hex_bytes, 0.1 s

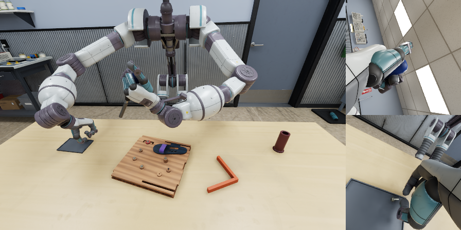R -470 527 638, 0 100 0, 35 0 94, 2, tips 24 42 133, 27 74 135, 9 54 93. L -167 125 541, -47 -73 50, 49 26 83, 0, tips 87 -117 98, 31 -42 88, 7 -42 72. Base. Camera 550, -2 52 85, 100 3 0

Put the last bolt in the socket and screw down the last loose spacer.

81580681780581C800FCE800800800800800800800800800800800800800800800FFF800800800800800800800800800800800800
